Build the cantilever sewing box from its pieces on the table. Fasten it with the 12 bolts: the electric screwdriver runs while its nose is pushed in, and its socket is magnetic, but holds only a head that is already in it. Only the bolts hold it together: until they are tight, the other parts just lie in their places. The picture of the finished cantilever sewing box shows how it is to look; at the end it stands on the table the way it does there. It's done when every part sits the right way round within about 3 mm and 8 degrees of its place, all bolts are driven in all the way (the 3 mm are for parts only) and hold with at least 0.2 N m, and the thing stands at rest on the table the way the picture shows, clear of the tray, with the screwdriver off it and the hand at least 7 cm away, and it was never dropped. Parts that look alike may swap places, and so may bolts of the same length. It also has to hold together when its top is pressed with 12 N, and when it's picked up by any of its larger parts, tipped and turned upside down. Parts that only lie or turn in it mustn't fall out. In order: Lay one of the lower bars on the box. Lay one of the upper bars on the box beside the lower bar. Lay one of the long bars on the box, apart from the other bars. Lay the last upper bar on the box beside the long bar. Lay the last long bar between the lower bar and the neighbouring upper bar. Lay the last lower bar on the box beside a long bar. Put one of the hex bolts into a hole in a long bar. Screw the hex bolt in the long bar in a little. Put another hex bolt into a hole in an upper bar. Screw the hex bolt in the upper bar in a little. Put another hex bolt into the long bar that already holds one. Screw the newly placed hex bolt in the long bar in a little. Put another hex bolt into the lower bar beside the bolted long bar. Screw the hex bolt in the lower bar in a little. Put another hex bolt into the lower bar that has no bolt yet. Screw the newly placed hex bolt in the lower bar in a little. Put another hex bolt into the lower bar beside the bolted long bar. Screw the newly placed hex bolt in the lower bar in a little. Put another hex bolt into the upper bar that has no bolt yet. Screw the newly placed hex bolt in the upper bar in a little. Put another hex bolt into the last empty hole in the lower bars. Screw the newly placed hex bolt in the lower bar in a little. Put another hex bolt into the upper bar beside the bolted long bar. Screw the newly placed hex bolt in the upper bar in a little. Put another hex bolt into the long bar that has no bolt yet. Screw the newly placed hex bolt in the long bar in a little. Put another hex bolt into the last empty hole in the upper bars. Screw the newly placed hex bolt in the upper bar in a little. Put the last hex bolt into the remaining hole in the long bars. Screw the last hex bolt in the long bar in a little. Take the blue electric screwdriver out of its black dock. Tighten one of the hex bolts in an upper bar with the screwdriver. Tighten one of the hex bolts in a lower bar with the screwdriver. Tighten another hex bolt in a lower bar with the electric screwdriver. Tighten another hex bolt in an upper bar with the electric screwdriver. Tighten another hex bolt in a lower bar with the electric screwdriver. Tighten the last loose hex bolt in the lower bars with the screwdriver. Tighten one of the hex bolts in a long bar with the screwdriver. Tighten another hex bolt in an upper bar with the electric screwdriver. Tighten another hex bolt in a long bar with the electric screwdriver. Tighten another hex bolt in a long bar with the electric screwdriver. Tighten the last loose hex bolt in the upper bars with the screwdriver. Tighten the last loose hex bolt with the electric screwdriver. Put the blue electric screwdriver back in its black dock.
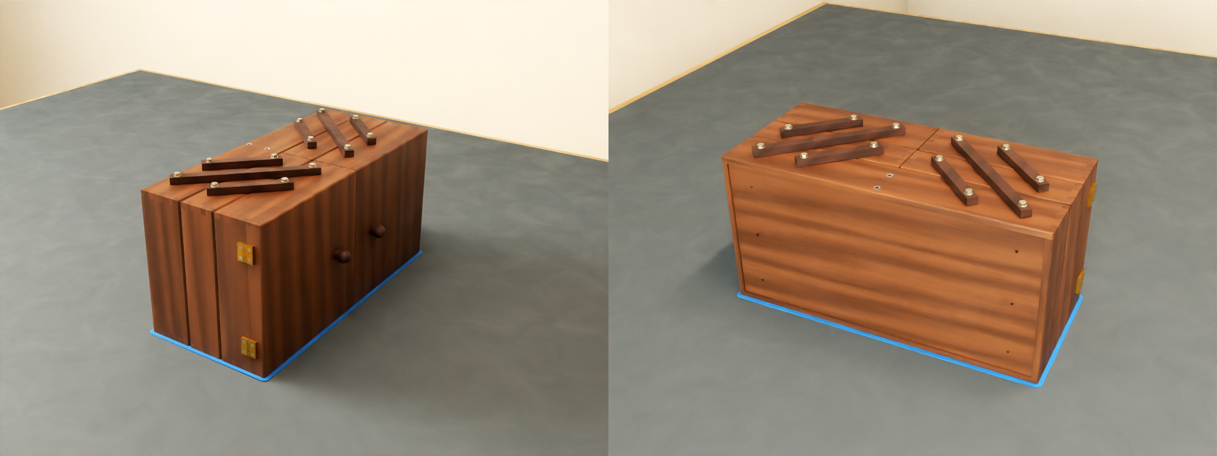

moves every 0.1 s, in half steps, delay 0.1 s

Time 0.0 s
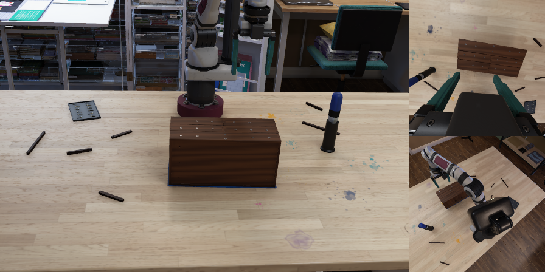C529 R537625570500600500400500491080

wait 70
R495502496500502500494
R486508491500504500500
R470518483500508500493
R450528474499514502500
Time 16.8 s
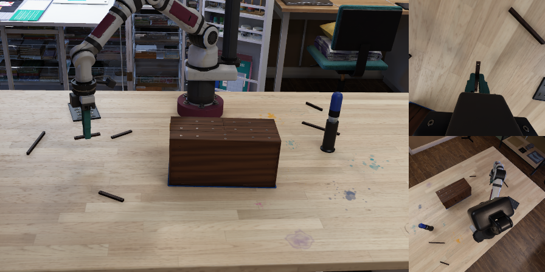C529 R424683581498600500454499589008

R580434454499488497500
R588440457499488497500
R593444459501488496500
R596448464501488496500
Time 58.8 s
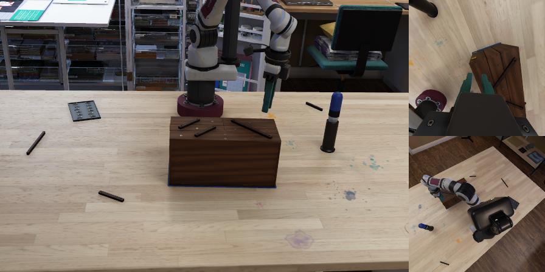C529 R556656583493600503471501404024

R579518564503436497503
R577522564503436497500
R574524567504436495500
R571526570504436495500
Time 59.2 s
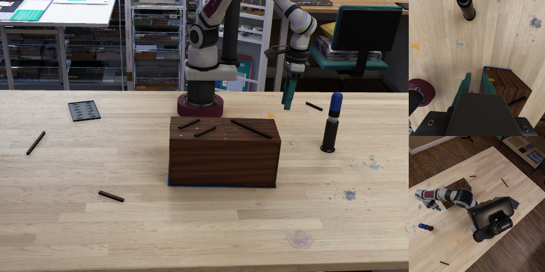C529 R571660597493600501518502402027

R567526573503436497503
R566526577503438497500
R565528580504438495500
R561528584504436495500
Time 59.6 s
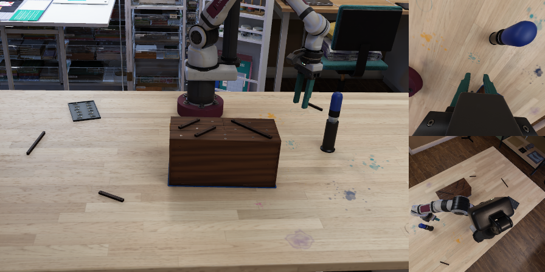C529 R585666613494600500560503420030

R556528586503436497504
R554530587503436497500
R551532588503436497500
R551534590503438497500
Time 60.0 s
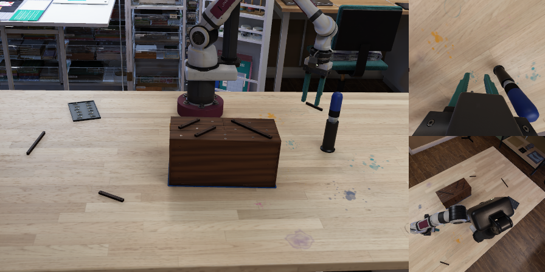C529 R596672631495600498590504456034

R548536592504438495500
R545534593504438495500
R538534596503438497500
R533532599503438497500
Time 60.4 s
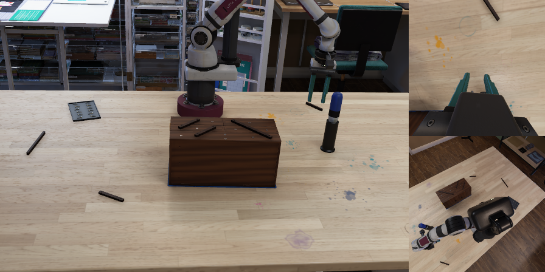C529 R606679650497600498600503500034

R530530600503440497500
R525530602503440497500
R523530602505442498500
R521530597505446498500
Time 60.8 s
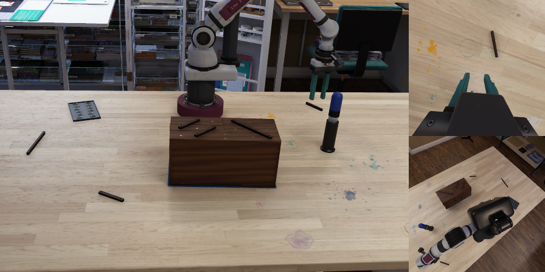C529 R611686671498600498591502542034

R515530582503454497500
R509530563503464497500
R506524543503476499500
R503518522503488499500
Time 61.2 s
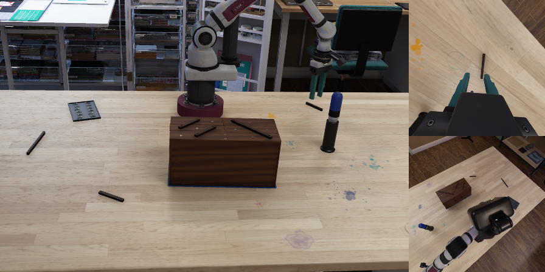C529 R613691684500600499577501564034

R501510509
hold
hold
hold
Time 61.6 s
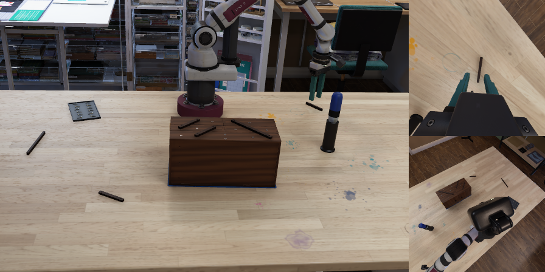C529 R614693686500600500575500566034

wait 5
R500500500500498500500
R500506500500500500496
R497514501500502500500
R497524503500504500500
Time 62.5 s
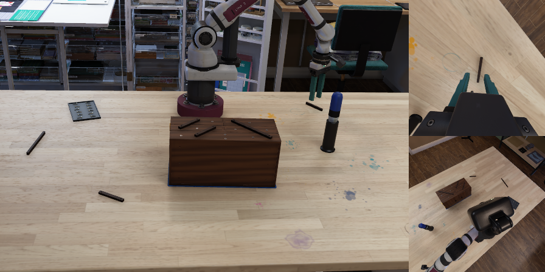C529 R613694686500600500575500566034

R497534503500506500500
R496534501
R496524499
R495512496
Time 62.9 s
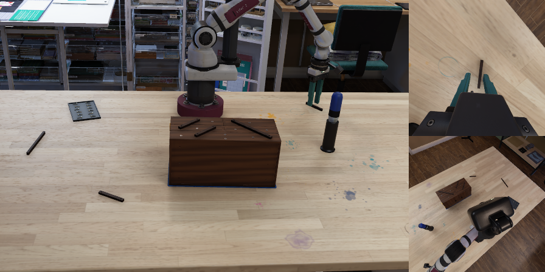C529 R612700687500600500577500564030

R492504493
R489500490
R487498489
R487496489
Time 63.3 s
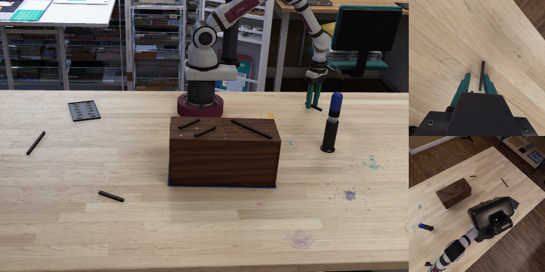C529 R611701685500600500577500564030

R486494491
R490496492
R495496496
R505494504
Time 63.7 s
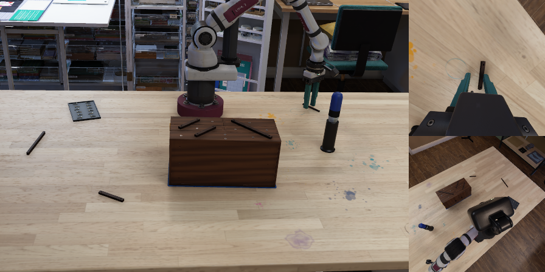C529 R608700683500600500577500564030

R512494513
R516494514
R513496511
R510498508
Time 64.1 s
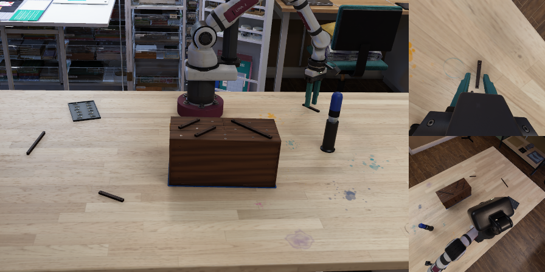C529 R610699685500600500577500564030

hold
hold
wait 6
R500500500500500500492
R497504497
